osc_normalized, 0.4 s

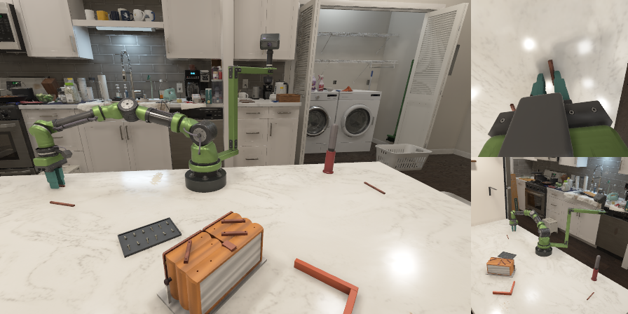R -429 -399 17, 0 0 -100, -58 81 0, 21. Camera 634 -599 417, -59 74 -33, 78 62 0

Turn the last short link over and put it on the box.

[-0.021, 0.030, 0.048, 0.000, 0.000, 0.000, 0.56]
